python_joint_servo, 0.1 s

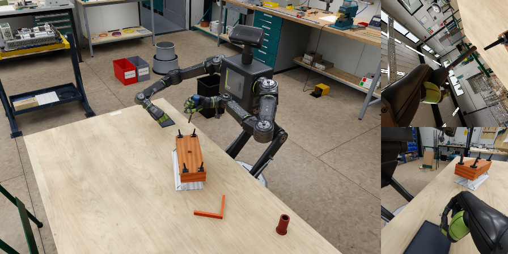R joints 61 40 -69 55 123 -100 -68, 431 -234 53, -57 12 -81, 0 99 15, 0, tips 18 39 106, 19 52 108, 7 45 63, -10 43 56, -22 42 51. L joints 74 45 -83 140 -10 -74 1, 490 92 308, 95 30 -7, -30 95 -9, 0, tips 16 -43 124, 17 -52 123, 6 -42 78, -10 -38 74, -23 -36 72. Torso joints 368. Base. Camera 1193 1204 1103, -45 -69 -56, -84 54 2
right.servo_j([1.073, 0.691, -1.206, 0.961, 2.152, -1.744, -1.185])
right.gripper.move(0.000)
right.move_thumb(0.018, 0.039, 0.106)
right.move_index(0.019, 0.052, 0.108)
right.move_middle(0.007, 0.045, 0.063)
right.move_ring(-0.010, 0.043, 0.056)
right.move_little(-0.022, 0.042, 0.051)
left.servo_j([1.297, 0.781, -1.457, 2.438, -0.168, -1.294, 0.018])
left.gripper.move(0.000)
left.move_thumb(0.016, -0.043, 0.124)
left.move_index(0.017, -0.052, 0.123)
left.move_middle(0.006, -0.042, 0.078)
left.move_ring(-0.010, -0.038, 0.074)
left.move_little(-0.023, -0.036, 0.072)
torso.move(0.368)
base.move(0.000, 0.000, 0.000)

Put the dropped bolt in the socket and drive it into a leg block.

right.servo_j([1.016, 0.744, -1.156, 1.000, 2.247, -1.655, -1.014])
right.move_thumb(0.018, 0.042, 0.105)
right.move_index(0.020, 0.048, 0.105)
left.servo_j([1.287, 0.695, -1.487, 2.416, -0.233, -1.312, 0.042])
left.move_thumb(0.018, -0.057, 0.119)
left.move_index(0.019, -0.041, 0.118)
left.move_middle(0.006, -0.043, 0.074)
left.move_ring(-0.010, -0.041, 0.066)
left.move_little(-0.021, -0.039, 0.060)
torso.move(0.364)
